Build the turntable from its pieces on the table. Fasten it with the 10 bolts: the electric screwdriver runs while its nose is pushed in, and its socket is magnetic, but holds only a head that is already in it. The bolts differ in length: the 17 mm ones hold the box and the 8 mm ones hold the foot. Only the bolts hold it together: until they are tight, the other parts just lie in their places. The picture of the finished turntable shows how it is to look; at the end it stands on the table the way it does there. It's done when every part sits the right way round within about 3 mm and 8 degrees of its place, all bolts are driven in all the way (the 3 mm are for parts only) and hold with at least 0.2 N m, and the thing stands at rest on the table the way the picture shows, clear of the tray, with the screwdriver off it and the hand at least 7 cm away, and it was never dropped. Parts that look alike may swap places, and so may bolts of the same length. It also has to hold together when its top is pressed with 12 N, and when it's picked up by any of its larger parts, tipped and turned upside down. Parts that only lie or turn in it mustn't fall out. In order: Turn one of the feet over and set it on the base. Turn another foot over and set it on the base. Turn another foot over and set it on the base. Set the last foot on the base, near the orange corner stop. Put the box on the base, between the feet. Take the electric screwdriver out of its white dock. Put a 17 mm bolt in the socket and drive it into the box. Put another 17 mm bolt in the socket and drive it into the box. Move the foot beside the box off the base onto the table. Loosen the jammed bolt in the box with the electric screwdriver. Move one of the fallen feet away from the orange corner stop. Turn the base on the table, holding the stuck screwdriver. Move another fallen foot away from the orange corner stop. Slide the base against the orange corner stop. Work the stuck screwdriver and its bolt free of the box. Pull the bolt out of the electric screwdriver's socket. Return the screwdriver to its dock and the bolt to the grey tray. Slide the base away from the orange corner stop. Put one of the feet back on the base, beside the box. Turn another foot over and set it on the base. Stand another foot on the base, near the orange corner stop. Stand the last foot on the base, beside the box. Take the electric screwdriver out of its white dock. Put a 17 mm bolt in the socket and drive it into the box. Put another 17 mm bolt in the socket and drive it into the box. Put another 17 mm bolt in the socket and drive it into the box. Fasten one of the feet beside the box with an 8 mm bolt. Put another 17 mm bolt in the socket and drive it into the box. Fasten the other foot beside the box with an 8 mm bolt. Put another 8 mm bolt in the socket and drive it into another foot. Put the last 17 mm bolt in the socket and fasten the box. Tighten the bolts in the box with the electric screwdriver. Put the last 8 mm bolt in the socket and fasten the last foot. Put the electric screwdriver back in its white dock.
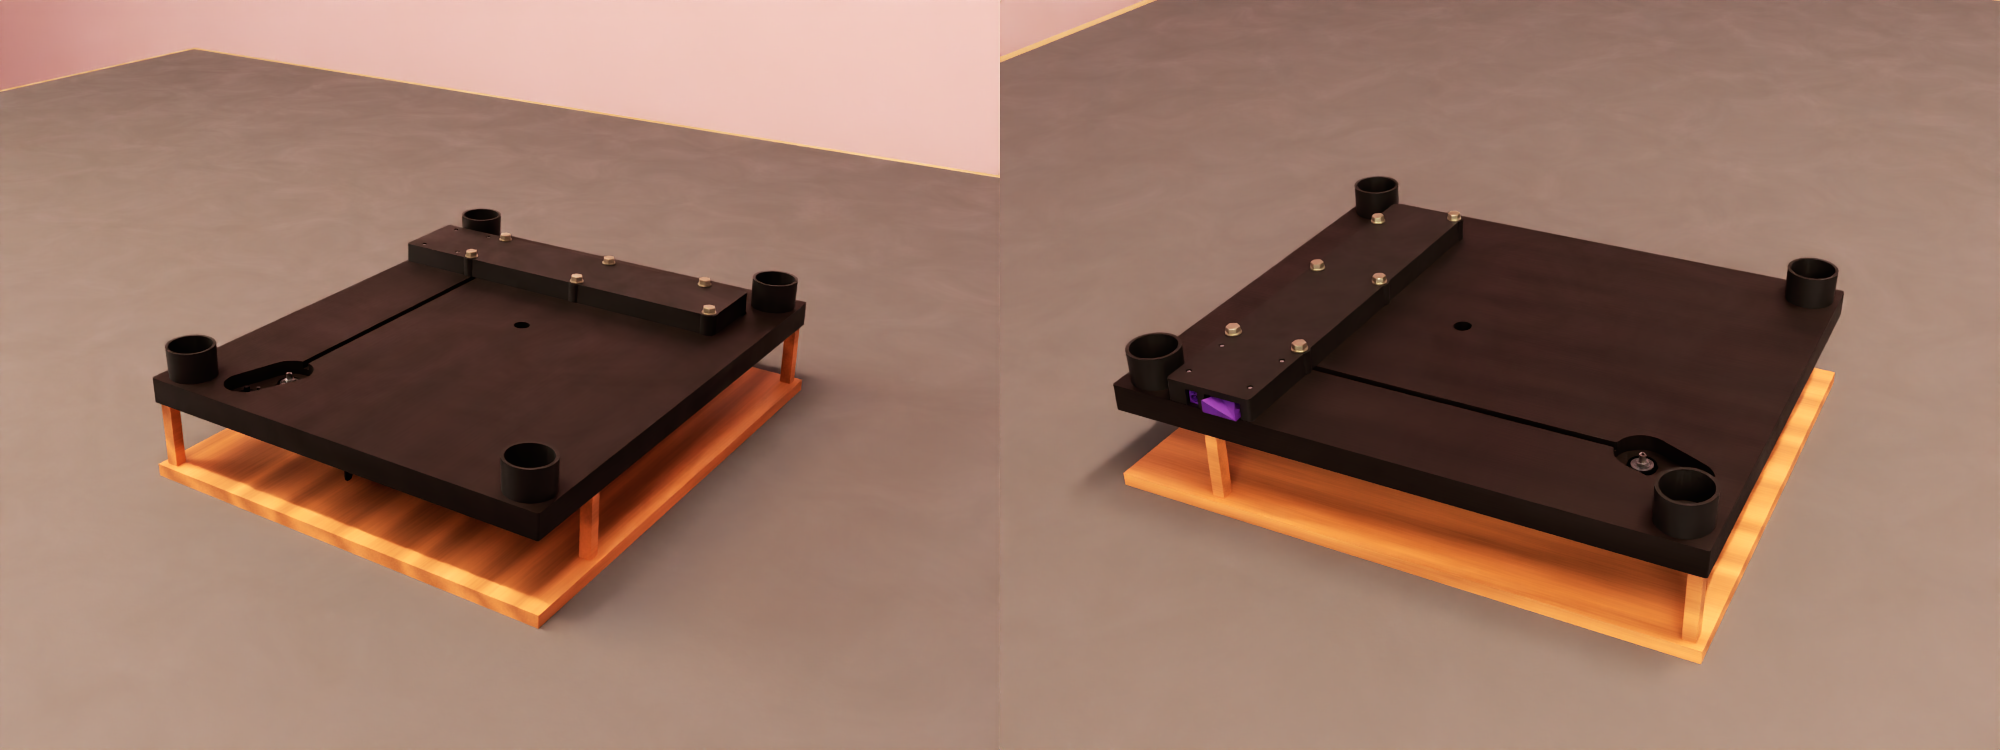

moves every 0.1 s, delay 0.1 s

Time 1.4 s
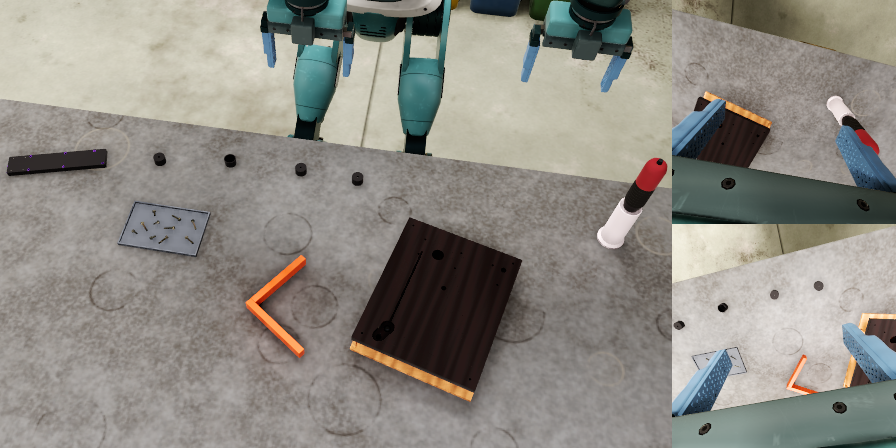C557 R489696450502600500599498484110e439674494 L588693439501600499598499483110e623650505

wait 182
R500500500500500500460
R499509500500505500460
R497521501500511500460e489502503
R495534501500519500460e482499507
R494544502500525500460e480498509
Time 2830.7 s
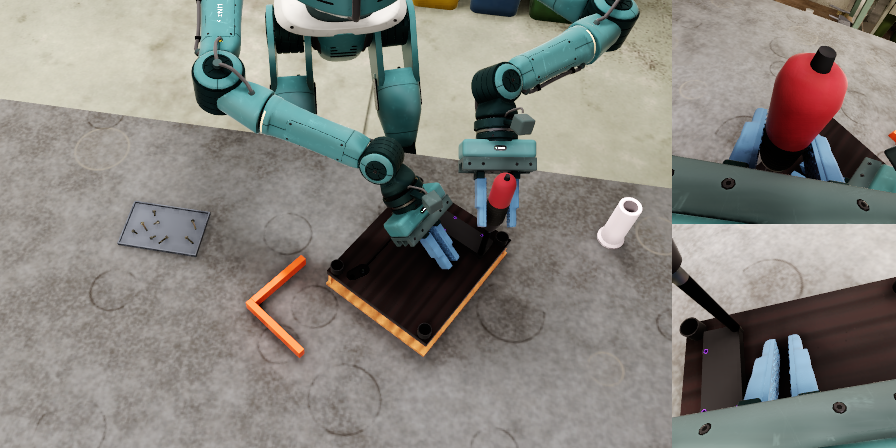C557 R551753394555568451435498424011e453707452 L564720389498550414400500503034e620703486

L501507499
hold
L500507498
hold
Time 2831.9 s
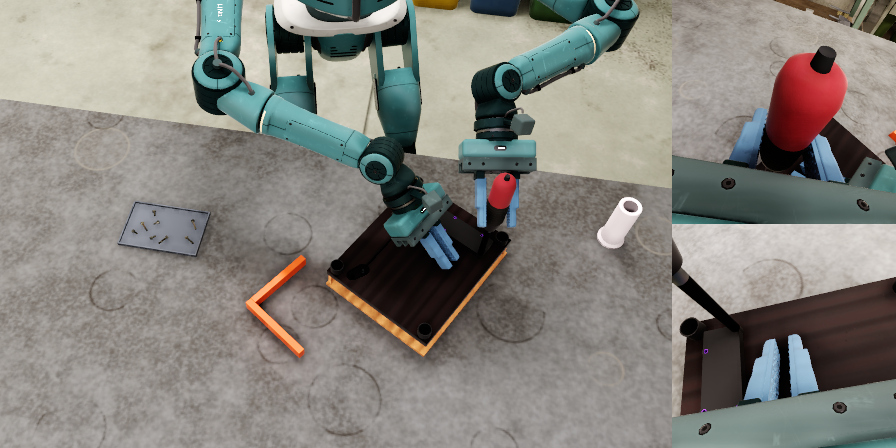C557 R551753394555568451435498424011e453707452 L564720389498550414400500503034e620704486

hold
hold
hold
hold
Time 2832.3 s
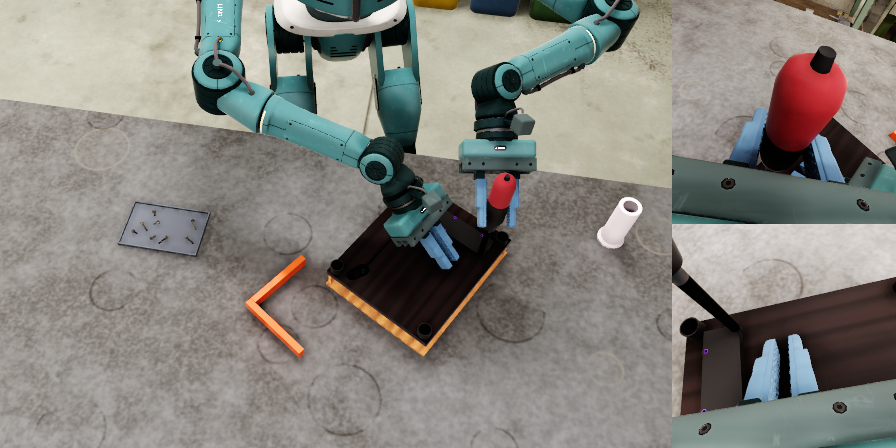C557 R551753394555568451435498424011e453707452 L564720389498550414400500503034e620704486

hold
hold
hold
hold
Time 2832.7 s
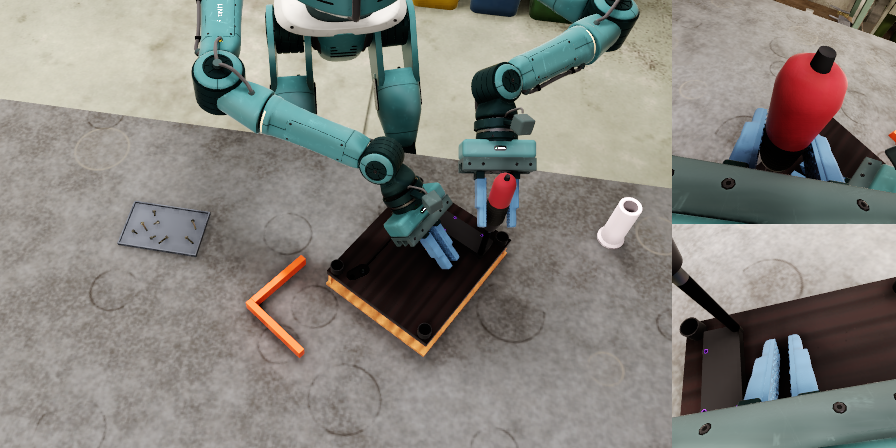C557 R551753394555568451435498424011e453707452 L564720389498550414400500503034e620704486

hold
hold
hold
hold
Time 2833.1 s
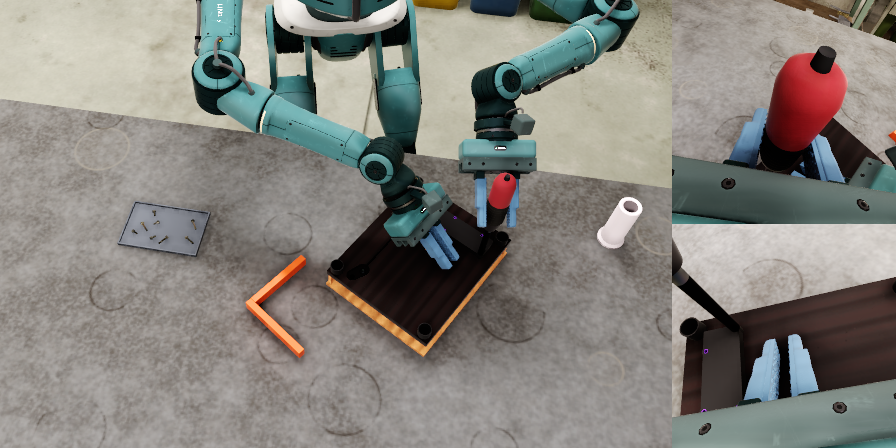C557 R551753394555568451435498424011e453707452 L564720389498550414400500503034e620704486

hold
hold
hold
hold
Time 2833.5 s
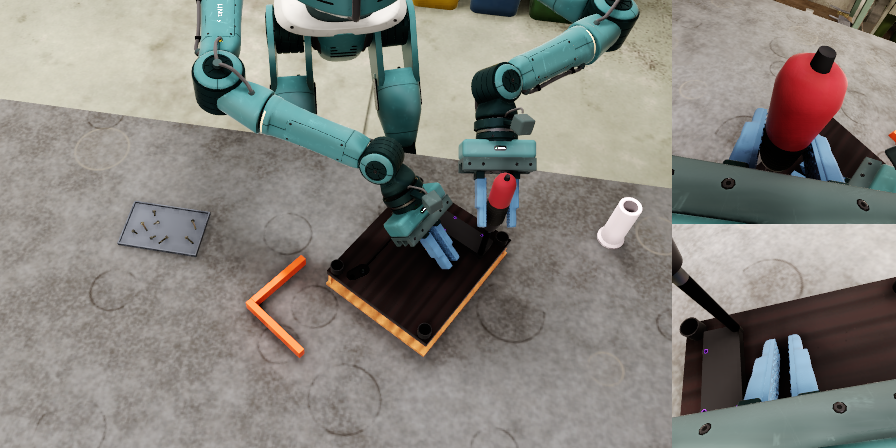C557 R551753394555568451435498424011e453707452 L564720389498550414400500503034e620704486

hold
hold
hold
hold
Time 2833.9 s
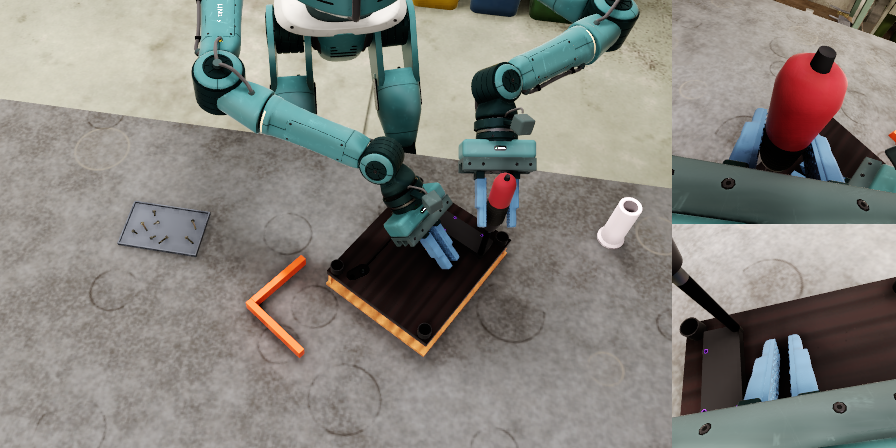C557 R551753394555568451435498424011e453707452 L564720389498550414400500503034e620704486

hold
hold
hold
hold
